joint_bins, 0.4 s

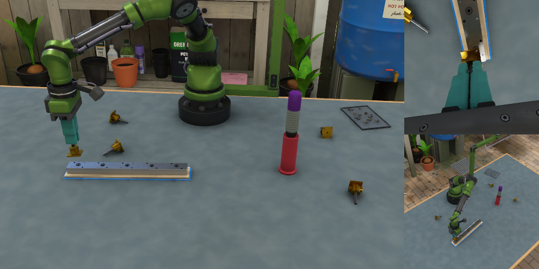R joints 3 45 -55 89 16 79 -3, 360 -297 102, -1 1 -100, 100 7 -1, 6. Camera 1293 145 668, -86 -10 -50, -11 99 -1

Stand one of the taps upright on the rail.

127 135 133 131 136 118 131 0
